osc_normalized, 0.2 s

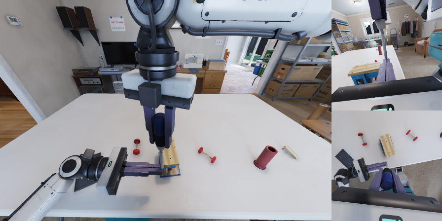R 358 13 278, 0 0 -100, -35 -94 0, 30. L 360 23 133, 3 -99 -11, -100 -3 0, 0. Base. Camera 159 0 495, 84 0 -54, 0 -100 0

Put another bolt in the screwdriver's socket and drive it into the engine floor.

[0.000, 0.000, 0.000, 0.000, 0.000, 0.000, 1.00, 0.000, 0.000, 0.000, 0.000, 0.000, 0.000, 0.85, 0.000, 0.000, 0.000]
